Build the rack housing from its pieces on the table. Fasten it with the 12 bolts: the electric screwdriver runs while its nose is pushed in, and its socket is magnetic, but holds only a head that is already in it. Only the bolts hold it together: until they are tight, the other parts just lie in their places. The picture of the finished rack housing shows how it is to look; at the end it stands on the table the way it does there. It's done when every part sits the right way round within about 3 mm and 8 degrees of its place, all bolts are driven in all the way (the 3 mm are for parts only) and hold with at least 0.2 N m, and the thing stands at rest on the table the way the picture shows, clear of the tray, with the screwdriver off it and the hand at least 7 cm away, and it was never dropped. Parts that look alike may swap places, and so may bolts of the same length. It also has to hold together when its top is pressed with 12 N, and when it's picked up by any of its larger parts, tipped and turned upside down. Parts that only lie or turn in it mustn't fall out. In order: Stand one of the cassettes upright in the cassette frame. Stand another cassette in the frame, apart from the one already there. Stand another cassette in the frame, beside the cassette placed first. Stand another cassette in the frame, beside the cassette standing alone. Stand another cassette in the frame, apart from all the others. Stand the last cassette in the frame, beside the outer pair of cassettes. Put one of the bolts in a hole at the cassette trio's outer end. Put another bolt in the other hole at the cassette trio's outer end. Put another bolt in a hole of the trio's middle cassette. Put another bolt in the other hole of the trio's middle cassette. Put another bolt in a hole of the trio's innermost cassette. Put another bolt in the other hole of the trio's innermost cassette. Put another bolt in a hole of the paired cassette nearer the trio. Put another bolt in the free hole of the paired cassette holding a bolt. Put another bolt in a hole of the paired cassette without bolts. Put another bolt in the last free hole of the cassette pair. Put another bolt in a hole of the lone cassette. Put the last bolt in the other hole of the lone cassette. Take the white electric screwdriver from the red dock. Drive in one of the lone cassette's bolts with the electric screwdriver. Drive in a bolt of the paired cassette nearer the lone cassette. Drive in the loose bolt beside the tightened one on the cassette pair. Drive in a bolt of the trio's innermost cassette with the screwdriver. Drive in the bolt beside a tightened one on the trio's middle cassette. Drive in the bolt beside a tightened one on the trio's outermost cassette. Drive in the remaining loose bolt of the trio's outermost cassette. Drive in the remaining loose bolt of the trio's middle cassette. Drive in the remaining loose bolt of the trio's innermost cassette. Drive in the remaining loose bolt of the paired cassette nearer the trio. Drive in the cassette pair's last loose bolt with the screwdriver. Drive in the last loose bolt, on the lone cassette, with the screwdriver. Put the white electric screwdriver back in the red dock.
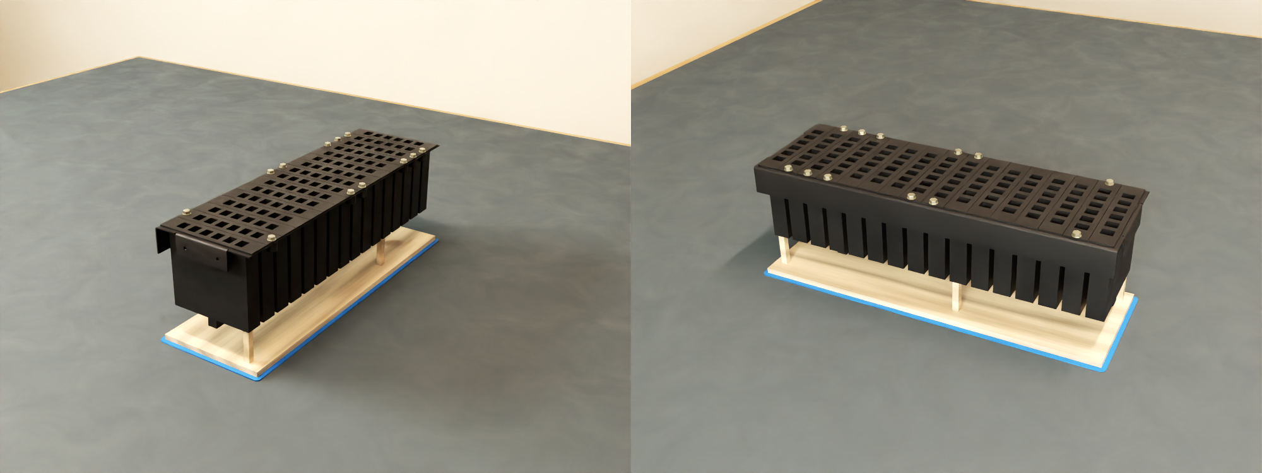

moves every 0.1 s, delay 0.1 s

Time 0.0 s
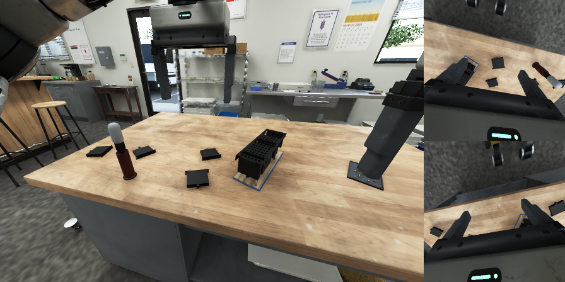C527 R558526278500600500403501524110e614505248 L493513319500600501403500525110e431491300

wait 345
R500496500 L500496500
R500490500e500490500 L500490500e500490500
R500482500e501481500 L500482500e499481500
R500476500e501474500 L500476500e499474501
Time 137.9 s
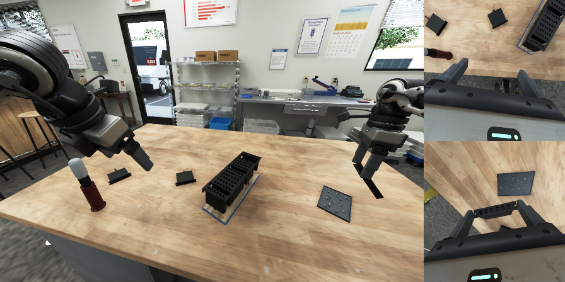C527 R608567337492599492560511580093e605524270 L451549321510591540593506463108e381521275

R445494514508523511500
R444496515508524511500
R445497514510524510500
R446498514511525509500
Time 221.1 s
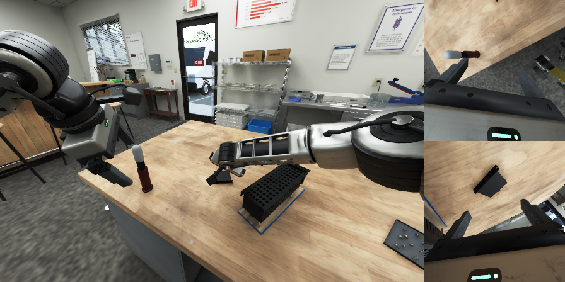C527 R514595372504573568409474533108e560522290 L451549321510591540530536412108e383531281

R496520507502477483500e501520503
R498518505502482487500 Le501502501
R499514504501487491500
R499510502501492494500e501510500
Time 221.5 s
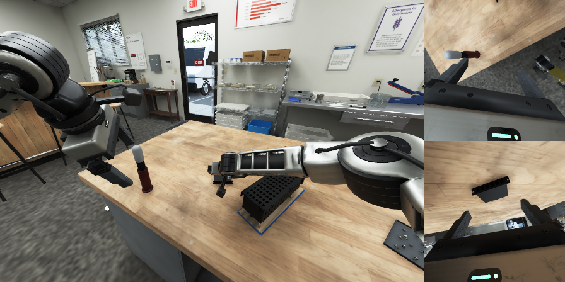C527 R513602375499571570400496503108e560530291 L451549321510591540530536412108e382530281

R499505501
R500504500500499499500e503508500
hold
hold
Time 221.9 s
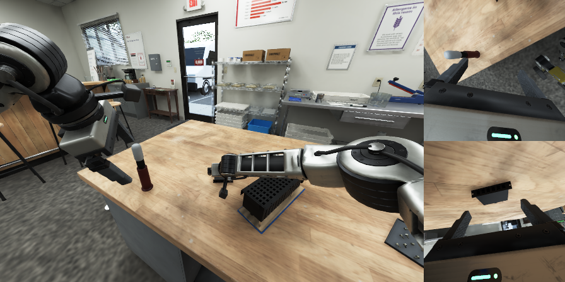C527 R513604375498571571400500497108e560533291 L451547321510591540530536412108e383530282

hold
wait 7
R500502500
R500504499
R500507499
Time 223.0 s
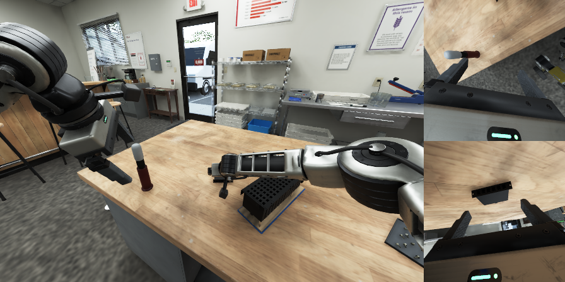C527 R513604375498571571400500497108e561534291 L451547321510591540530536412108e383530282

R500509499
R500511499
R499511499500500500497
R500511499
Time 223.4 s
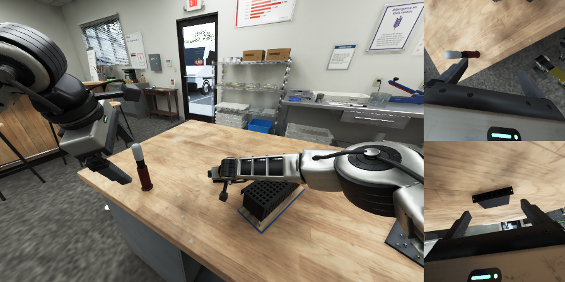C527 R513607375498571571400500497108e560536291 L451547321510591540530536412108e383530282

R500510500
R500508500
R500507500
R500507501
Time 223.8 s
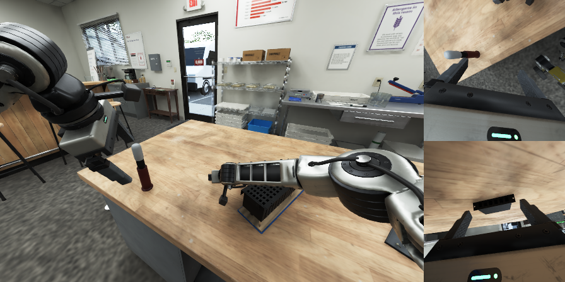C527 R513612375498571570400500497105e559539291 L451547321510591540530536412108e383530282

R500508501500500500497e500509500
R500507500500500500507 Le500500500
R500505500500500500514e501506499
R500501500
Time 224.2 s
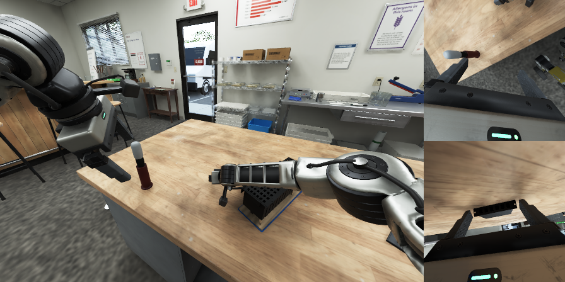C527 R513613375498571570400500497102e559540291 L451546321510591540530536412108e383529282

R501504499499500500492
R500501500500500500500
hold
hold
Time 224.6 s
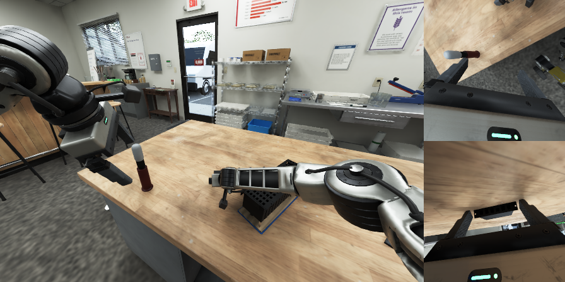C527 R513616375498571570400500497102e559543291 L451548321510591540530536412108e383530281

R500500500500500500478
hold
hold
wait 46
R500497500
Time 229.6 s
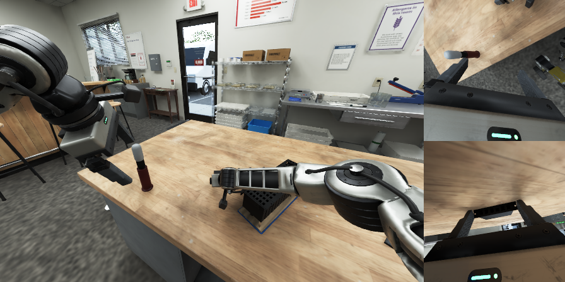C527 R513616375498571571400500497093e559543291 L451548321510591540530536412108e383530281

R500493500
R501487500500501501500
R501481500500503502500
R504472501501508504500
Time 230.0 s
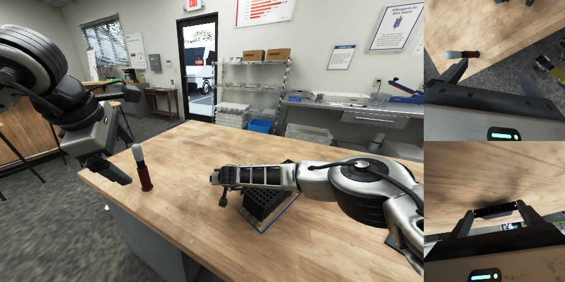C527 R513612375498571570400499498093e560541291 L451548321510591540530536412108e383530281

R506465501502513507500
R510459501503519511500
R512456501503524515500
R516456501504528518500
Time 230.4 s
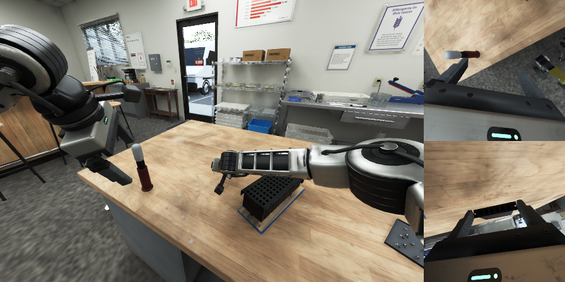C527 R516597375505569572403486520093e563534291 L451548321510591540530536412108e383530281

R519459500505531519500
R523461500507532519500
R524464500508531519500
R527468500509531519500
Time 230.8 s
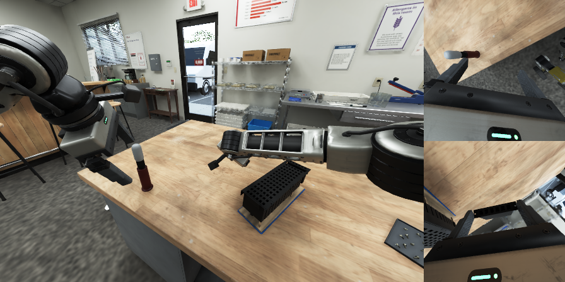C527 R524579375519567572429459557093e567527290 L451548321510591540530536412108e383530281

R528471500509531519500
R528476500510531519500
R529479499512530519500
R529482498513530519500
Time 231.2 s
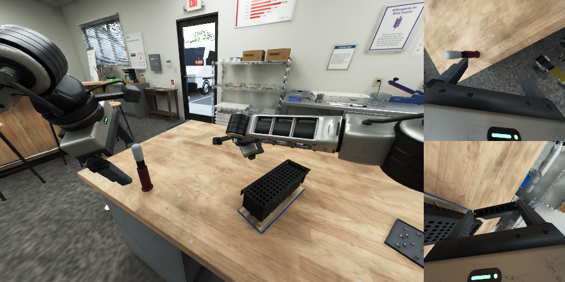C527 R536568375533565569475436572093e570523288 L451548321510591540530536412108e383530281

R530485499514530519500
R530489499515530518500
R532492499515530517500
R532494499516529517500
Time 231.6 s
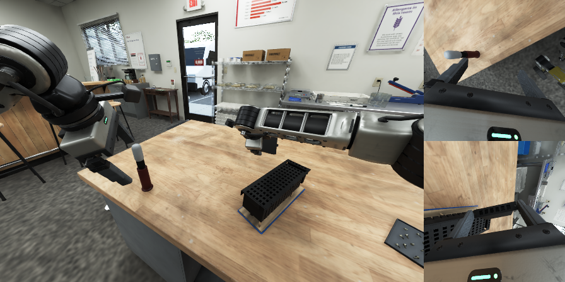C527 R549562375546561565524422557093e574523287 L451548321510591540530536412108e383530281

R531496500517529517500
R529498499518529517500
R528498499519529516500
R526499499520528515500
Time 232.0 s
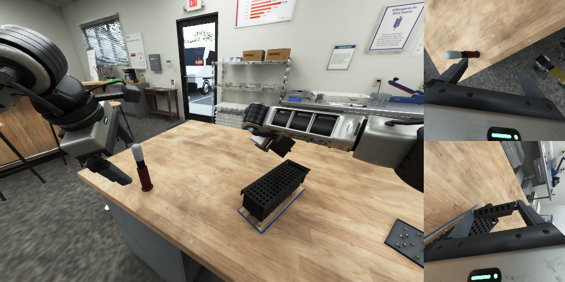C527 R562560374557559557561423518093e577526287 L451548321510591540530536412108e383530281

R525501498520528514500
R524503498521528514500
R522504498522528514500
R518505498522527513500
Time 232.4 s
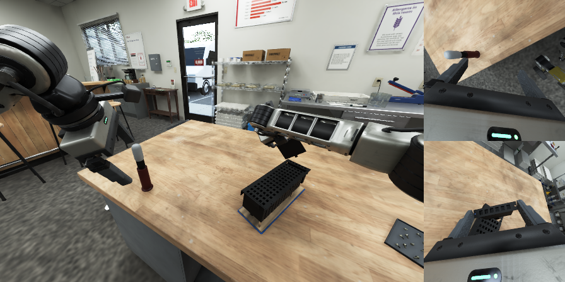C527 R573561374567556549574440468093e577529287 L451548321510591540530536412108e383530281

R515506499521526511500
R512508499518522509500
R509509499515518507500
R505508499511513505500e494503502
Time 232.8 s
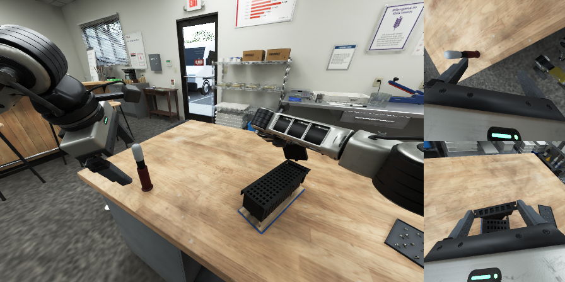C527 R580564373574555539563466430093e574534289 L451548321510591540530536412108e383530281

R503506499507508503500 Le501502501
R502505499503504502500e498498500
R501506500
hold
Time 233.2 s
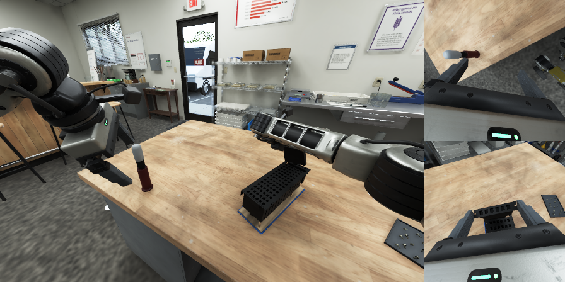C527 R581568372576555536555475421093e572536289 L451549321510591540530536412108e383531281

hold
R500500500
hold
hold
hold
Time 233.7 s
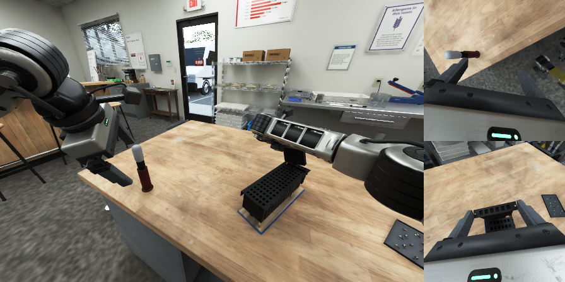C527 R581568373575555536556475421093e572535289 L451549321510591540530536412108e383531281

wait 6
R500500500
R502503499501500499500
R504505498
R504506498
R502505499
R501504500
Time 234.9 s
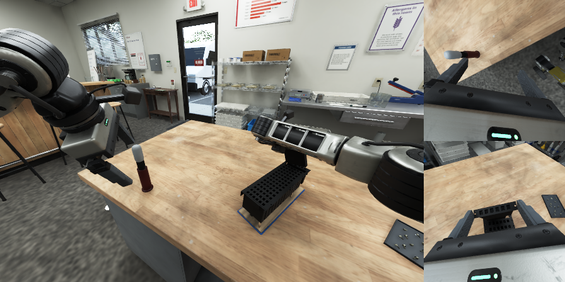C527 R582570372576554536555476420093e574536289 L451549321510591540530536412108e383531281

R501503500
hold
R500501499
R500501499
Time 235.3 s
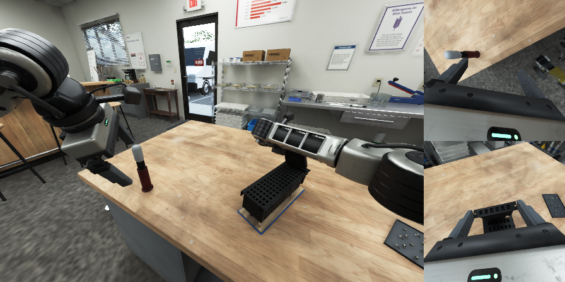C527 R582571372576554536555475421093e574537289 L451549321510591540530536412108e383531281

R499501499
R499501500
R498501500
R500502500499500502500
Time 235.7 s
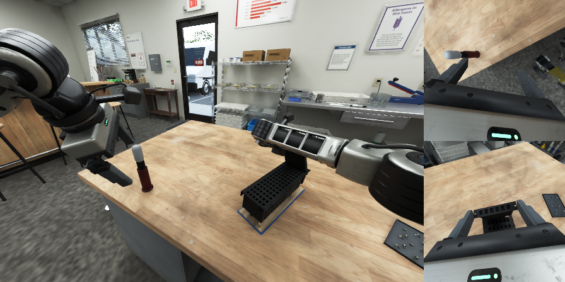C527 R582572372576554536555475420093e574537289 L451549321510591540530536412108e383531281

R502502501499500504500
R504503502499500508500
R505503502500500510500
R506503501501500511500
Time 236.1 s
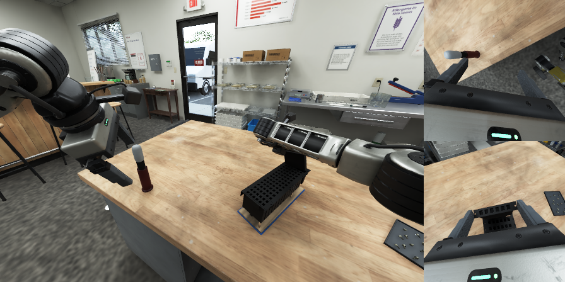C527 R583573372573559535557478421093e575537288 L451549321510591540530536412108e383531281

R507503501502500511500
R506503500503499510500
R505502500503499509500
R503503499503500507500
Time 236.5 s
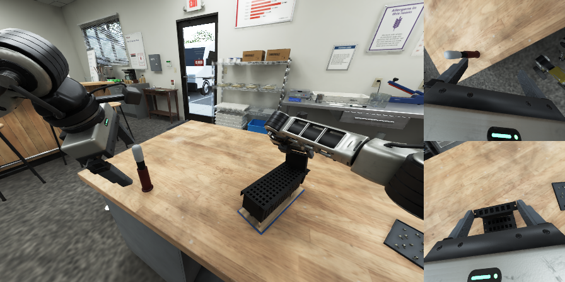C527 R586574372563569536559488420093e581537287 L451549321510591540530536412108e383531281

R502504499503500505500
hold
R500501500501500502500
R499500500501500501500
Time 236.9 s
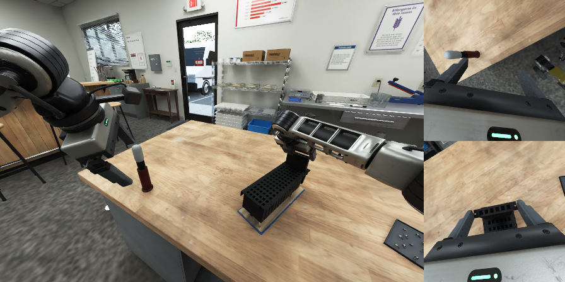C527 R588575371558572539560495420093e585538285 L451549321510591540530536412108e383531281

hold
R499500501
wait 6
R500501501
R500502501
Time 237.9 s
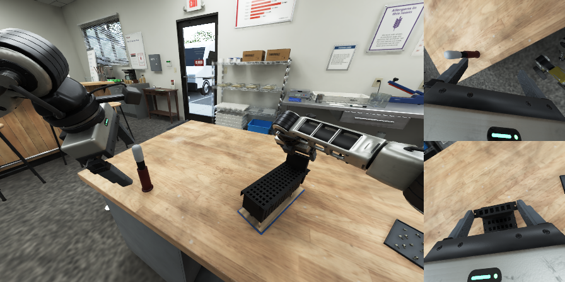C527 R588575371557572539560496420093e585538285 L451549321510591540530536412108e383531282

R500504500502500501500
R501505499502500502500
R501506499502499502500
R501507499502500502500
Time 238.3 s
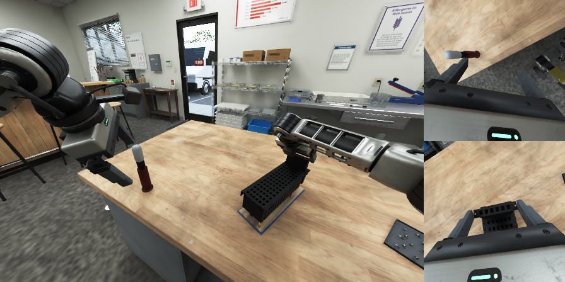C527 R588577371556573540560498420093e587539284 L451549321510591540530536412108e383531281

R501509499
R500510499
R500510500
R500510500
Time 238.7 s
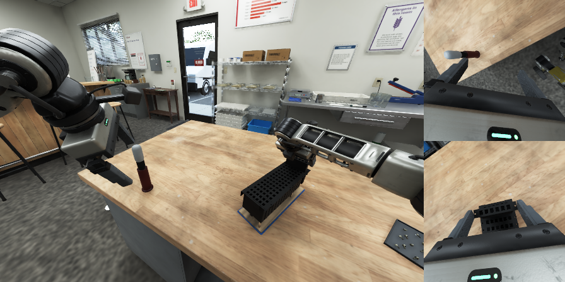C527 R588581371555573541560500420093e588540283 L451549321510591540530536412108e383531281

R500510500
R500510500
R500509500
R500508500
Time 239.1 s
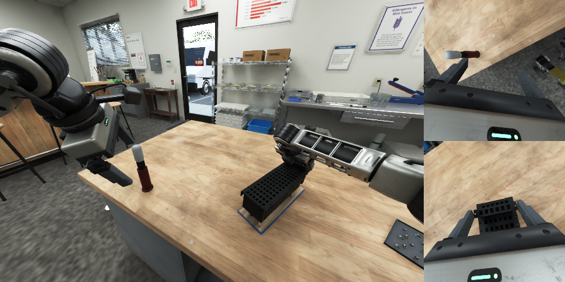C527 R588585371555573541560500420093e588543283 L451549321510591540530536412108e383531281

R500507500
R500506500
R500505500
R500505500
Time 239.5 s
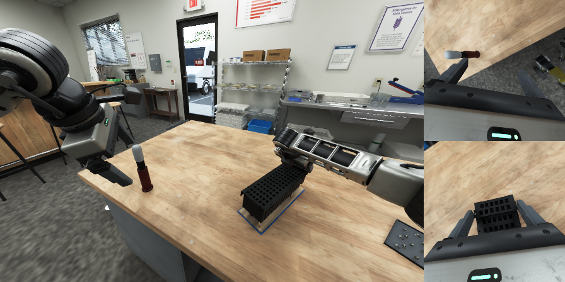C527 R588588371555573541560500420093e588544283 L451549321510591540530536412108e383531281

R500504500
R500502500500500500514
R500501500500500500510
hold
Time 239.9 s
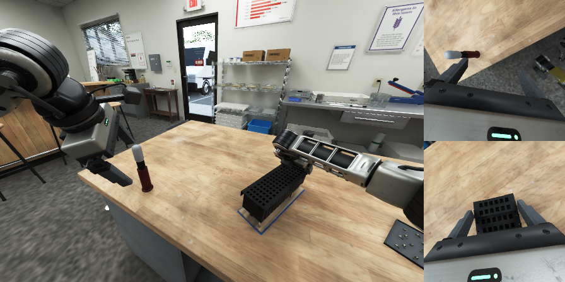C527 R588590371555573541560500420107e588545283 L451549321510591540530536412108e383531281

hold
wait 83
R500498500
R499496500
R498492499500500500504
